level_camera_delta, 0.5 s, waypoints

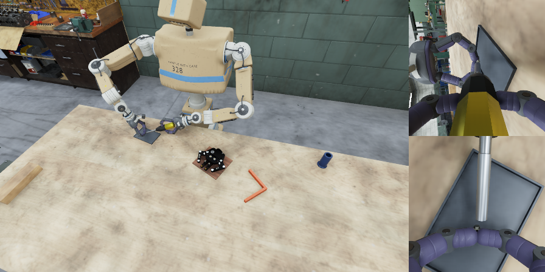R -417 896 865, 35 94 -1, -3 0 -100, 0, tips 0 -7 130, 0 6 130. L -295 845 858, -94 34 3, 34 94 -1, 28, tips 0 24 130, 0 -21 130. Base. Camera 916, -3 73 68, 100 5 0

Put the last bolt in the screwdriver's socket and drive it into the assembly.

R499499500500500501500t500504497i500493496 L494502504500500499486t500484490i500522488 B500499500
